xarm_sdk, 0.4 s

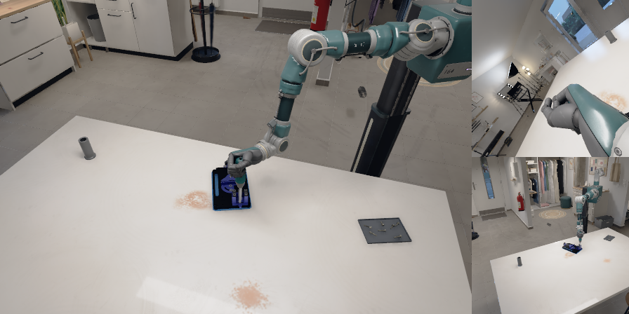R 229 -773 218, 91 -41 -9, -41 -91 1, 0, tips 35 65 103, 20 39 66, 5 36 69, -9 30 67, -20 28 66. Base. Camera 874 -910 886, -73 16 -66, 21 98 0
arm.set_servo_cartesian([228.9, -773.2, 218.5, 173.2, -85.1, -17.7])
arm.set_gripper_position(0)
arm.move_thumb(34.8, 64.9, 102.7)
arm.move_index(20.3, 39.3, 66.3)
arm.move_middle(5.5, 36.4, 68.8)
arm.move_ring(-8.8, 29.7, 66.8)
arm.move_little(-20.3, 28.3, 66.0)
base.move(0.0, 0.0, 0.0)

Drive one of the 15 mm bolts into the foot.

arm.set_servo_cartesian([231.6, -776.2, 218.5, 174.4, -84.8, -18.9])
arm.move_thumb(34.5, 65.0, 101.9)
arm.move_index(20.2, 44.3, 57.3)
arm.move_middle(4.7, 42.4, 54.9)
arm.move_ring(-9.9, 40.8, 50.9)
arm.move_little(-22.5, 40.2, 47.0)
